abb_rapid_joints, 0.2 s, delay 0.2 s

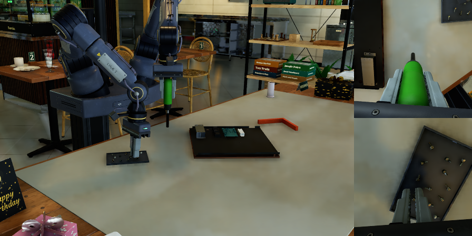R joints 24 53 22 99 -65 48 142, 471 -260 29, -2 -9 -100, -99 17 1, 7. L joints -36 48 0 86 -19 59 0, 446 -61 200, -1 -1 -100, -74 -68 1, 32. Torso joints 532. Base. Camera 1395 -1073 546, -63 71 -30, 75 67 1
T_ROB_R: MoveAbsJ [24.4,52.7,22.1,99.3,-64.6,47.9,141.7], vmax, fine, tool0;
T_ROB_R: g_MoveTo 7.0;
T_ROB_L: MoveAbsJ [-36.0,48.4,0.1,86.1,-18.9,58.9,0.1], vmax, fine, tool0;
T_ROB_L: g_MoveTo 31.6;
Set_torso [531.8];
Set_base [0.0,0.0,0.0];

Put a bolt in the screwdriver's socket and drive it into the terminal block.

T_ROB_R: MoveAbsJ [23.9,54.1,20.9,98.9,-65.6,46.6,143.5], vmax, fine, tool0;
T_ROB_R: g_MoveTo 8.5;
T_ROB_L: MoveAbsJ [-36.1,48.4,0.2,86.0,-18.9,59.0,0.1], vmax, fine, tool0;
T_ROB_L: g_MoveTo 0.4;
Set_base [-0.1,-0.1,0.0];
